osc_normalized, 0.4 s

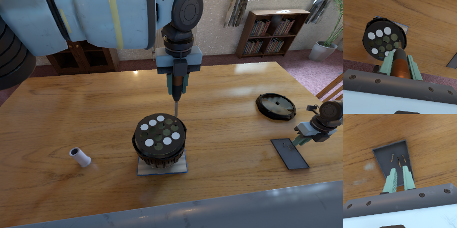R 400 -602 66, -1 0 -100, -8 -100 1, 16. L 492 -69 343, 1 0 -100, 0 -100 0, 31. Base. Camera 145 -9 630, 65 -8 -75, -12 -99 0

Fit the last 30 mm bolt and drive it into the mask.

[0.000, 0.000, 0.000, 0.000, 0.000, 0.000, 0.71, 0.000, -0.002, 0.120, 0.000, 0.000, 0.000, 0.98, 0.000, 0.000, 0.000]
